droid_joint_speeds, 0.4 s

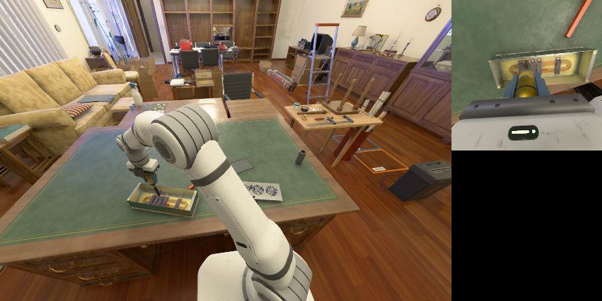R joints -46 35 88 -1 57 -117, 471 427 152, 1 0 -100, -29 -96 -1, 32. Torso joints 430. Base. Camera 7 140 709, 74 -9 -66, -12 -99 0

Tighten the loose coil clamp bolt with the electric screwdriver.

[0.00, 0.02, 0.01, 0.00, -0.03, 0.00, 1.00, 0.000, 0.000, 0.000, 0.000]
